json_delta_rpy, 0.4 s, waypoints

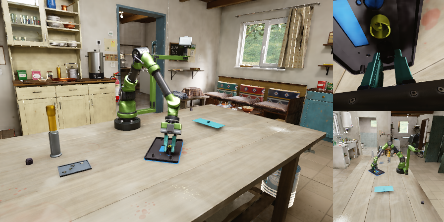R 468 -26 31, 29 -32 -90, 74 67 0, 24. Camera 1120 -569 438, -76 60 -25, 61 79 3

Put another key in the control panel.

{"arm": {"position": {"x": 0.2, "y": -0.5, "z": -5.9}, "grip": 0.00}}
